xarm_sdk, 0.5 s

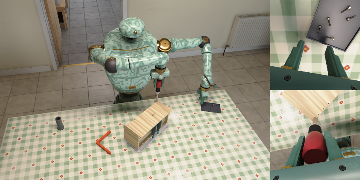R 386 129 327, 0 0 -100, 1 -100 0, 36. L 298 519 40, 0 0 -100, 98 -21 0, 42. Base. Camera 1487 -243 1318, -73 14 -67, 18 98 1
right.set_servo_cartesian([385.7, 129.0, 326.7, 179.8, 0.0, 0.5])
right.set_gripper_position(276)
left.set_servo_cartesian([297.8, 519.0, 39.5, 179.9, -0.1, 78.2])
left.set_gripper_position(322)
base.move(0.0, 0.0, 0.0)

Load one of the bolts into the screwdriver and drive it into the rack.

right.set_servo_cartesian([385.5, 130.0, 322.2, 180.1, 0.1, 0.5])
right.set_gripper_position(0)
left.set_servo_cartesian([300.5, 539.9, 23.4, 179.9, -0.1, 76.3])
left.set_gripper_position(59)
base.move(0.0, 0.2, 0.0)
